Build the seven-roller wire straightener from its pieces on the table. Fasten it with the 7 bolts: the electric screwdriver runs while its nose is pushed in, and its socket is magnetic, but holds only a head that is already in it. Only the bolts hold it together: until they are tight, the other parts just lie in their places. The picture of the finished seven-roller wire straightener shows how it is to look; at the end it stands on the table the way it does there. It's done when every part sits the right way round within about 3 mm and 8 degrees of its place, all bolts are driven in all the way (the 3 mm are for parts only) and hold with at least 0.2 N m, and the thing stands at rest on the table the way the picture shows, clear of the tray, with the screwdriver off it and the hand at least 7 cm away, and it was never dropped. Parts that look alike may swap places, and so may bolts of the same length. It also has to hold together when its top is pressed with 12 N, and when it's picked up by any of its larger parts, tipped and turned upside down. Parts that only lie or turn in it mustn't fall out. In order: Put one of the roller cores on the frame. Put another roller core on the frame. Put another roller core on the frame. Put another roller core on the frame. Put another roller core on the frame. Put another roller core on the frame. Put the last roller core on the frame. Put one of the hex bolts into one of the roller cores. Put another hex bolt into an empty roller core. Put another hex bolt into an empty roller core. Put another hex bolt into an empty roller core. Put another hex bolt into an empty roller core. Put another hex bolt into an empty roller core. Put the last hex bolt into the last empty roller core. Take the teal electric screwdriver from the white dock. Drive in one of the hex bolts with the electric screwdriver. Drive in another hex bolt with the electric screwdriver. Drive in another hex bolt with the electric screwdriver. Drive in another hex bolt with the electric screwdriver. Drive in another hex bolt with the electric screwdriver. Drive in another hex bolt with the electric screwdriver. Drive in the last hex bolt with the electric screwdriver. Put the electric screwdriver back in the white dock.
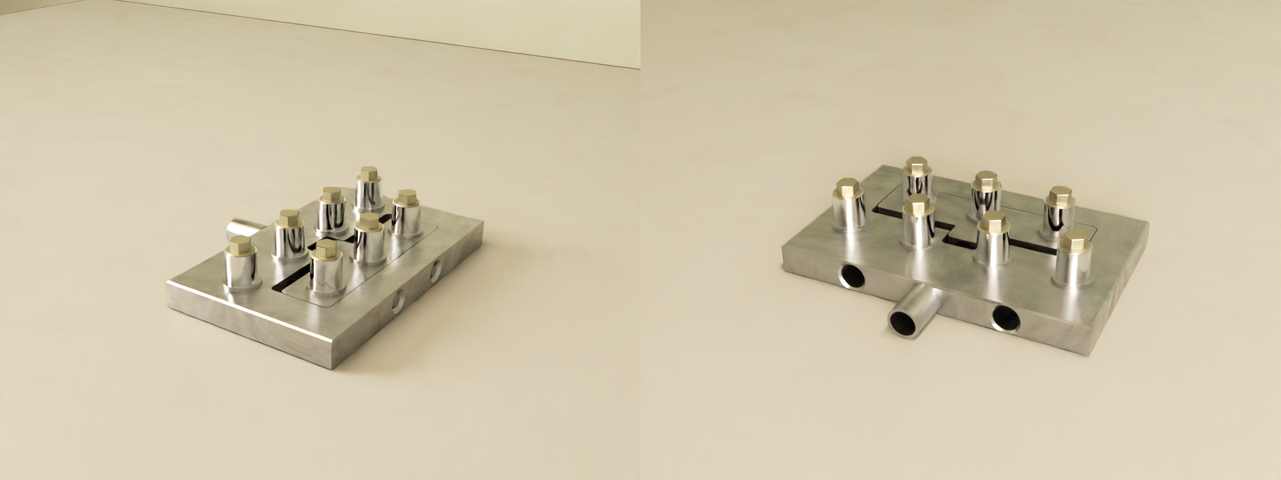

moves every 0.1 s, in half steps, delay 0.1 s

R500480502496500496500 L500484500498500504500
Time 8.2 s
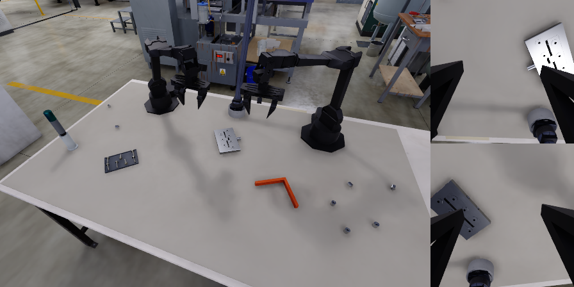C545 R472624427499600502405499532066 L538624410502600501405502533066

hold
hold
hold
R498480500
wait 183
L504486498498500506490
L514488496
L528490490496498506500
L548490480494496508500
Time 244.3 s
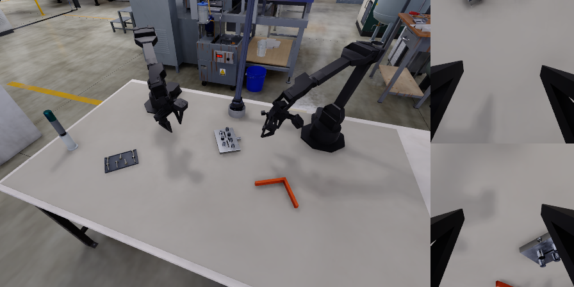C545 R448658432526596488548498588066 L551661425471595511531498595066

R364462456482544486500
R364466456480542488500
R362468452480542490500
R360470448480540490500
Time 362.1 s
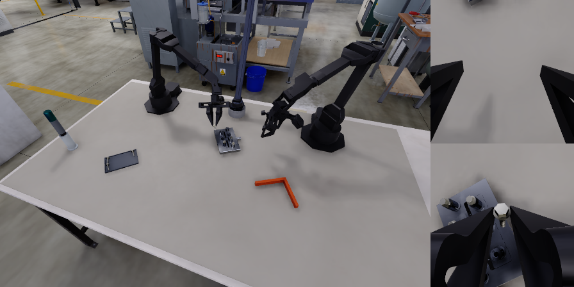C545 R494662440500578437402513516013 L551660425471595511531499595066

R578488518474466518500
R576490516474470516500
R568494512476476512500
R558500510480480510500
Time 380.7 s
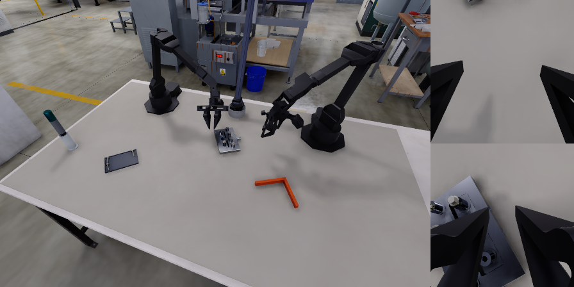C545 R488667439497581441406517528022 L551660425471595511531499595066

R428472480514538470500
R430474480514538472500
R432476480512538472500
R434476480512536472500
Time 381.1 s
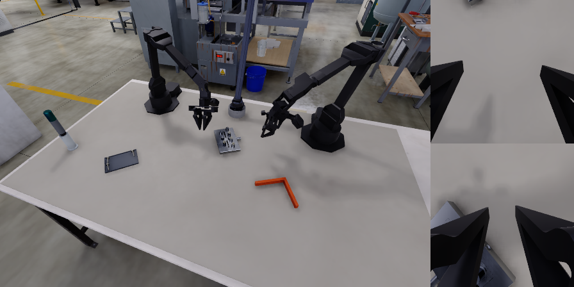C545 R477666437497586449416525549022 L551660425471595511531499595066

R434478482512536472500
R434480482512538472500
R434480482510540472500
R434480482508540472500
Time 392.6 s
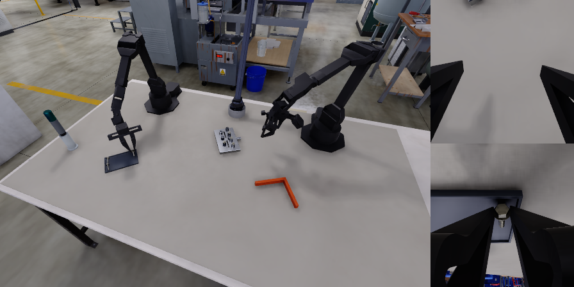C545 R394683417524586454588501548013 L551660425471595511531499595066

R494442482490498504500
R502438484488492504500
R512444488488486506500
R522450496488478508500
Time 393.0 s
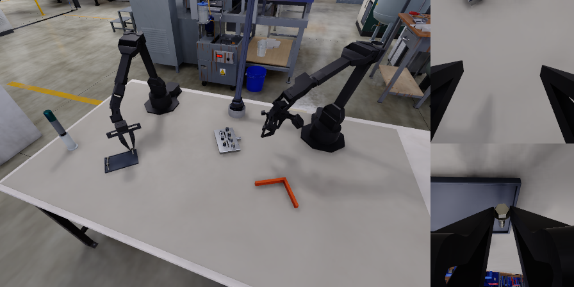C545 R394679417525585454587501549013 L551660425471595511531499595066

R532456502486472510500
R540458504484464512500
R546464506484462512500
R548466506484458514500
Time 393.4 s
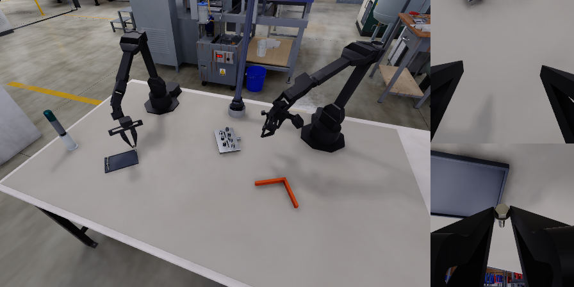C545 R399675418528584454578508562013 L551660425471595511531499595066

R548466508482458514500
R548464508480456514500
R548464508480458512500
R548466508480458512500
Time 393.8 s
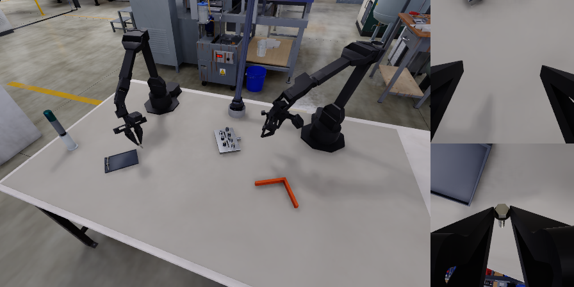C545 R405672419532583455561518577013 L551660425471595511531499595066

R548466508480458512500
R550466510478456514500
R550466510478456512500
R550466510478456512500
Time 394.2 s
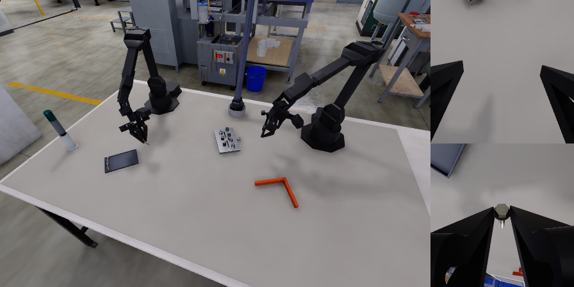C545 R412670421537582456540529587013 L551660425471595511531499595066

R550466510478458512500
R548466510476458512500
R550466510476456512500
R550468510476456510500
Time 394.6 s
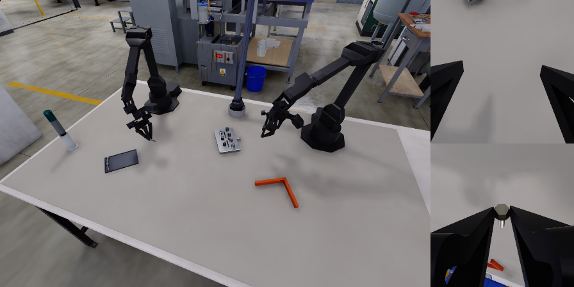C545 R419667423542580457516540590013 L551660425471595511531499595066

R550470510478456510500
R550474512478458510500
R550472510478458510500
R548468504476456510500
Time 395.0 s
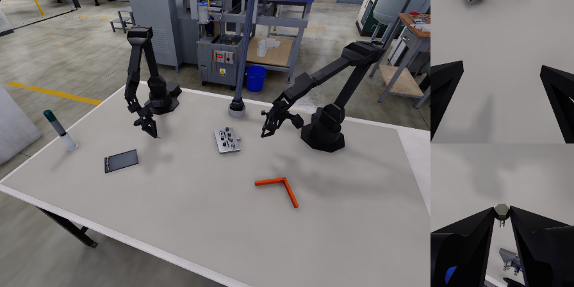C545 R426666425547579460492549587013 L551660425471595511531499595066

R546466502474456510500
R546466500474456508500
R546466498474456508500
R548470500476456508500
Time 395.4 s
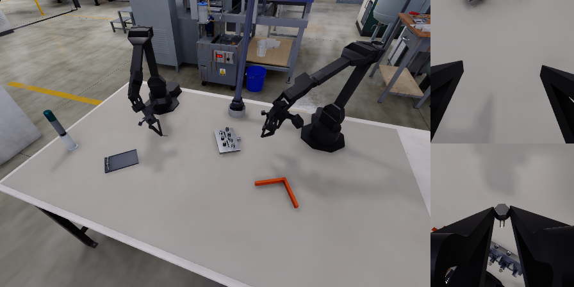C545 R433665427552578464469556577013 L551660425471595511531499595066

R548476502476456506500
R550480504478456506500
R550482504478456506500
R550482504476456506500
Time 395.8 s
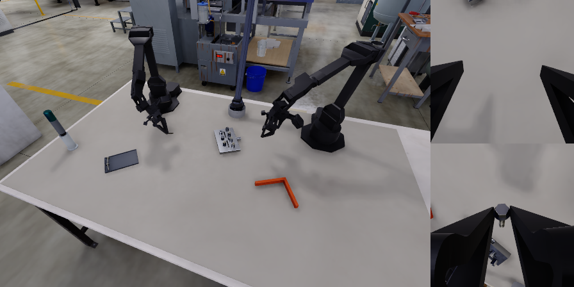C545 R439663429556577469450561561013 L551660425471595511531499595066

R552482504476456504500
R550478504476456504500
R550478504476456502500
R550476502474456502500
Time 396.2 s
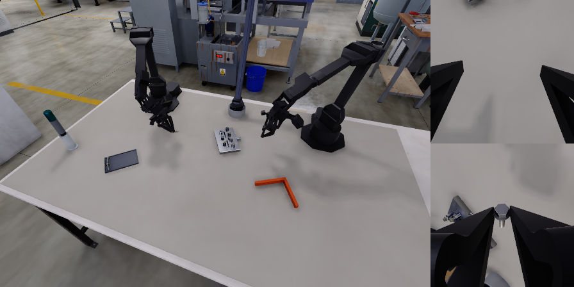C545 R446663432560576475435565541013 L551660425471595511531499595066

R550478502474456502500
R550478502474456502500
R552478504474456500500
R552478506474456500500
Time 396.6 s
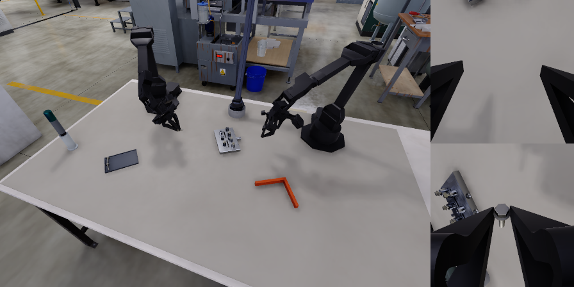C545 R453662433564575481427566516013 L551660425471595511531499595066

R550480508474458498500
R550480508474458498500
R550480506474458498500
R552480506474456498500
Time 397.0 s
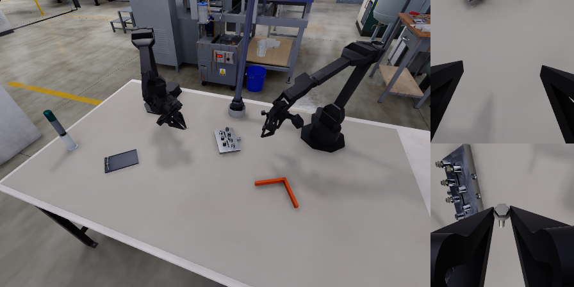C545 R460661436567573488426566490013 L551660425471595511531499595066

R552480506472456496500
R552480506472456496500
R552480506472458494500
R552480506472458494500
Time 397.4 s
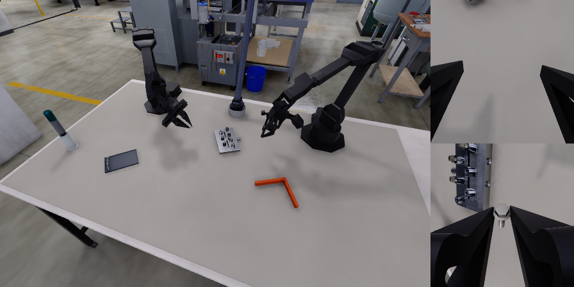C545 R466660438570572495432564465013 L551660425471595511531499595066

R552480506472458494500
R552480506472458494500
R550480506472458492500
R550478508472458492500
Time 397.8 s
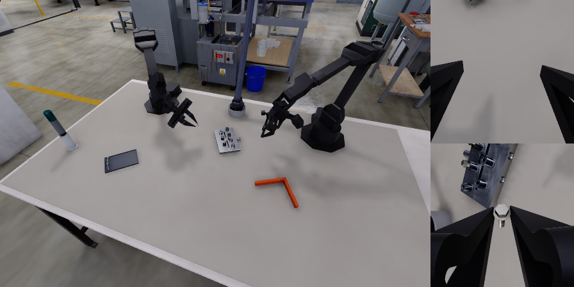C545 R473660440571570502443559442013 L551660425471595511531499595066

R550478508472458490500
R550480508472458490500
R552482508472458490500
R552482510472458490500
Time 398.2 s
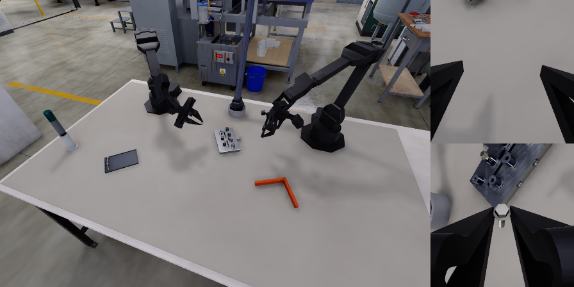C545 R479659442572568509461551423013 L551660425471595511531499595066

R552482510472458488500
R552484510472458488500
R552486510474460486500
R552486510474460486500
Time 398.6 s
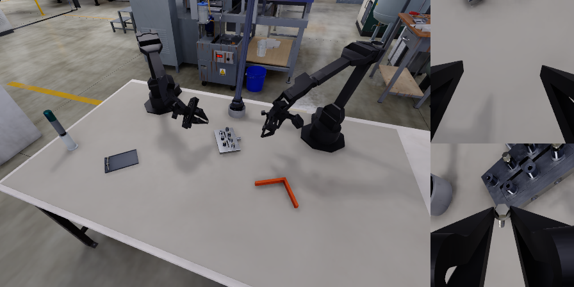C545 R486659444572567516482541411013 L551660425471595511531499595066

R552486512474460484500
R552486512472460484500
R554486512472460484500
R554486510472460482500
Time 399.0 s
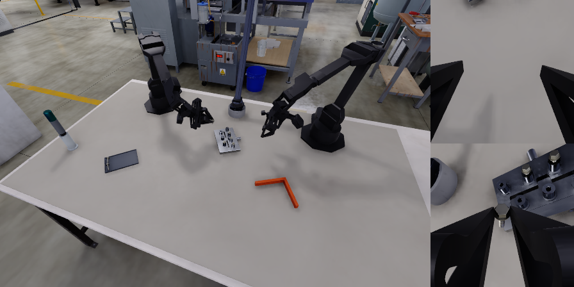C545 R493659447572565524505529404013 L551660425471595511531499595066

R554486510472460482500
R552486510472460480500
R552486510472460480500
R552486512474462480500
